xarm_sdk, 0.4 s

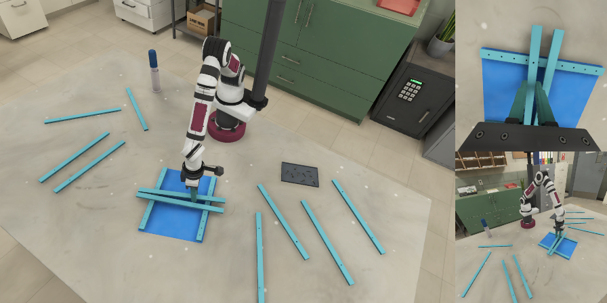R 375 107 27, -1 2 -100, 89 45 0, 17. Camera 809 436 902, -59 -30 -75, -54 84 9
arm.set_servo_cartesian([374.6, 107.5, 27.1, 179.8, -1.3, 116.8])
arm.set_gripper_position(176)

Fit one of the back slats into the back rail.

arm.set_servo_cartesian([373.0, 105.7, 26.0, 179.9, -1.8, 116.9])
arm.set_gripper_position(0)
